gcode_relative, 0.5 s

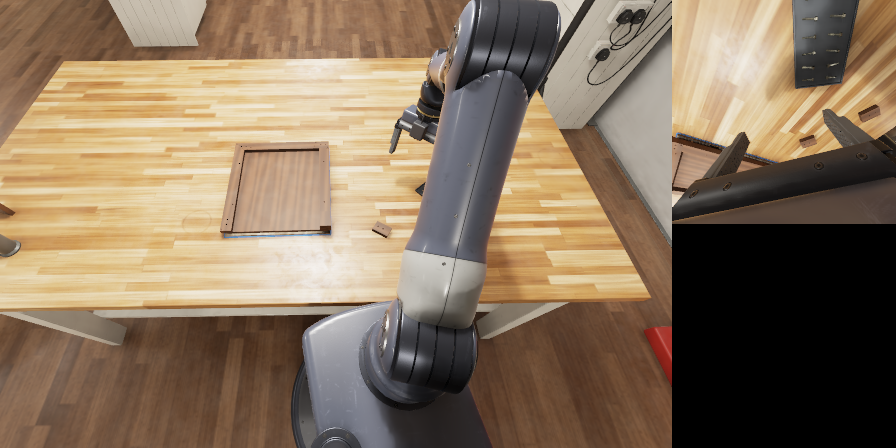R 513 -177 874, -16 18 -97, -77 -63 1, 107. Base. Camera 8 138 1481, 50 -11 -86, -22 -98 0

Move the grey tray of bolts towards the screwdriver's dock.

G91 G1 X-12.7 Y-102.3 Z-5.6 A2.9 B1.3 C-9.0 S110.0
